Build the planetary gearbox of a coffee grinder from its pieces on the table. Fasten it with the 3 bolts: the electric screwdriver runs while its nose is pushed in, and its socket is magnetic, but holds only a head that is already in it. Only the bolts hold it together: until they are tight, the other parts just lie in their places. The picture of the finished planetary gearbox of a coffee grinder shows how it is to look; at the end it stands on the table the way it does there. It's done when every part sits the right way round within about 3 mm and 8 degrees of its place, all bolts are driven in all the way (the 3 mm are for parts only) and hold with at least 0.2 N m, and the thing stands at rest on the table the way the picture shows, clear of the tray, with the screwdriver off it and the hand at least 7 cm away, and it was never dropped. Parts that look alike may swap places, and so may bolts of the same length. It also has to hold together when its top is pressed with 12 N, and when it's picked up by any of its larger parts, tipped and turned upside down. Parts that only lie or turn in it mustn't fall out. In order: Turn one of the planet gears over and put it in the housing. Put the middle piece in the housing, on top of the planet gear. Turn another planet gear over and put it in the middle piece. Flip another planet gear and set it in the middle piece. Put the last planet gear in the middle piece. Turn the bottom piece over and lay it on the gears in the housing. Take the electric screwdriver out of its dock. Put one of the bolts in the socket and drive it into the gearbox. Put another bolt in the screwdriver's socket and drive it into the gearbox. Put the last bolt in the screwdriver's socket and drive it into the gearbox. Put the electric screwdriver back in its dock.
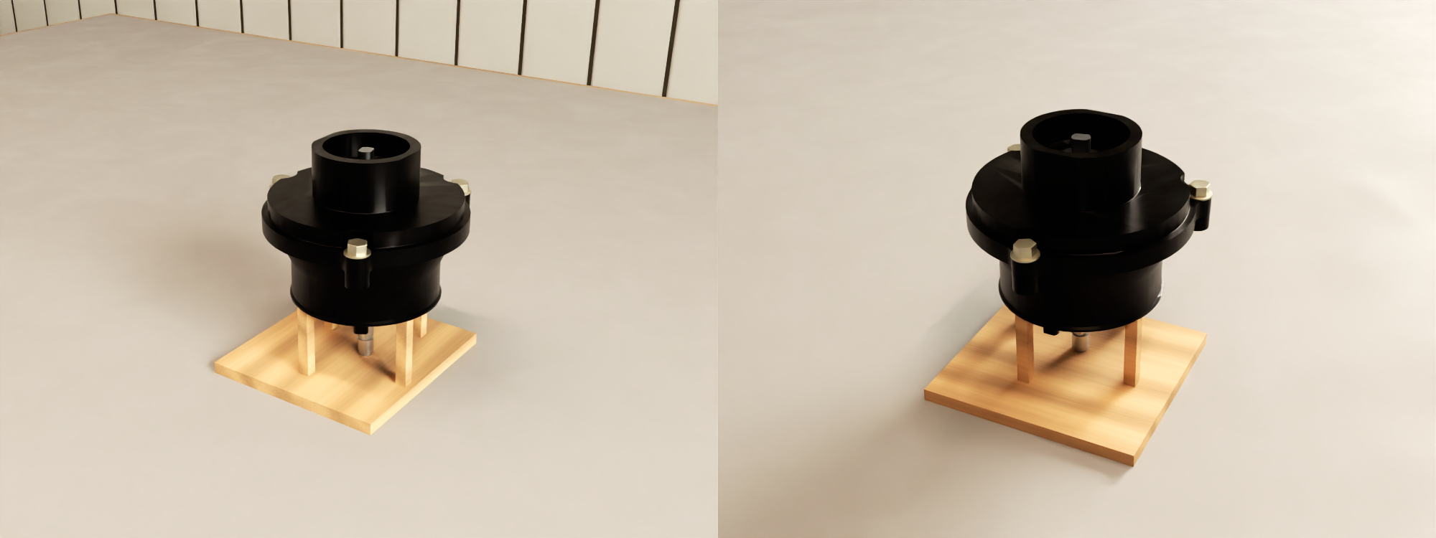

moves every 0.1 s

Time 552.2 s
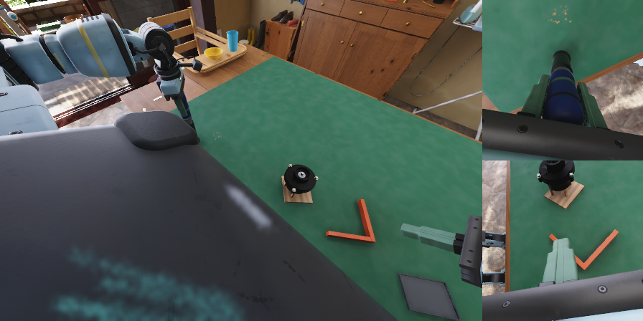C555 R589596273448570549569501572000e613575171 L449598372507600501511500401037e386537322 E545555

hold
hold
L499500500500500500523
hold
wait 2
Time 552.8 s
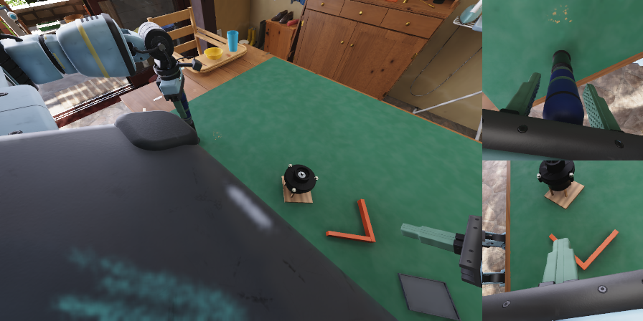C555 R589596273448570549569501572000e613575171 L449598373507600501511500401059e386537322 E545555

hold
hold
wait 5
L500496500
L500492500
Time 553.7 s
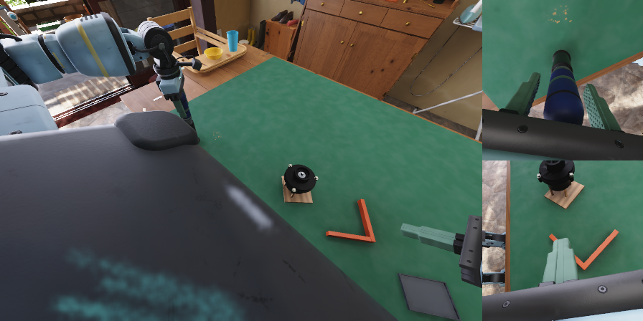C555 R589596273448570549569501572000e613575171 L449597372507600501511500401060e386537322 E545555

L500485501
L500477501
L500472500
L500469500
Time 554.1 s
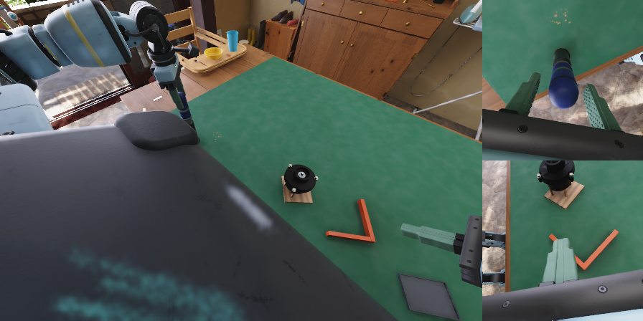C555 R589596273448570549569501572000e613575171 L449589373507600501511500401060e386537322 E545555

L500471500
L501475500
L501482500
L500489500
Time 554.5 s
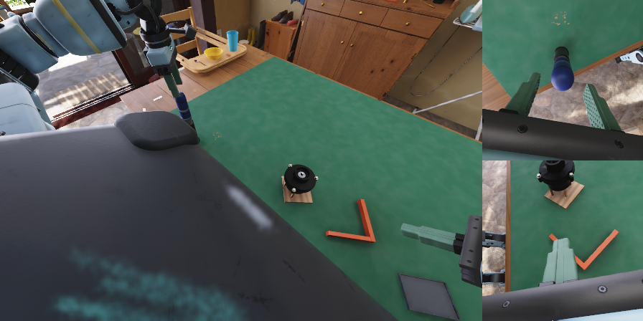C555 R589596273448570549569501572000e613575171 L449577373507600501511500401060e387536323 E545555

L500495500
hold
hold
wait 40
R500500500500500500540
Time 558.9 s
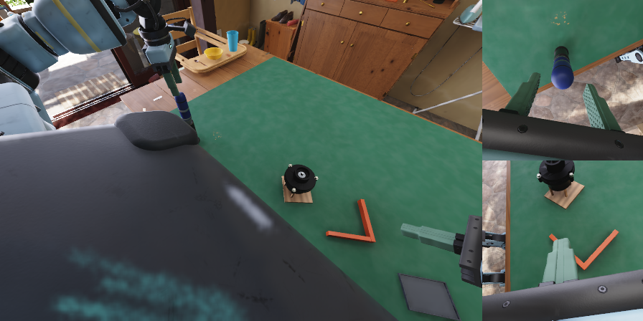C555 R589596273448570549569501572000e613575171 L449576373507600501511500401060e387536323 E545555

R500500500500500500540
R500500500500500500540
R500500500500500500538
hold
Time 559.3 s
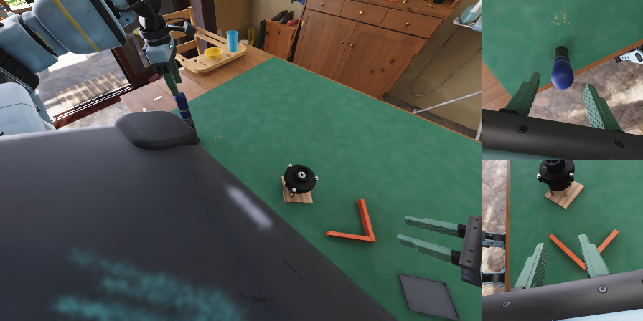C555 R589596273448570549569501572051e613575171 L449576373507600501511500401060e387536323 E545555

hold
hold
hold
hold
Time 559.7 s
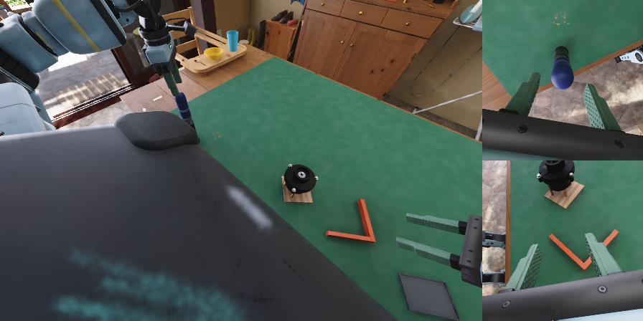C555 R589596273448570549569501572060e613575171 L449576373507600501511500401060e387536323 E545555

hold
hold
hold
hold
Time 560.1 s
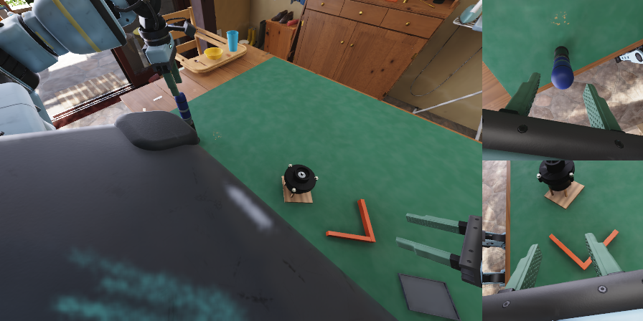C555 R589596273448570549569501572060e613575171 L449576373507600501511500401060e387536323 E545555

done
